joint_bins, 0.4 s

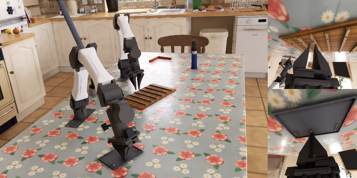R joints -39 29 92 39 85 -12, 401 -568 777, 32 -16 -93, 43 90 0, 2. L joints 56 0 125 26 91 1, 249 23 802, 28 -40 -87, 81 58 0, 15. Camera 767 -1321 1389, -34 86 -38, 94 34 -7

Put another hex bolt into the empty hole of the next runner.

128 128 128 128 128 128 0 128 122 117 143 128 128 51
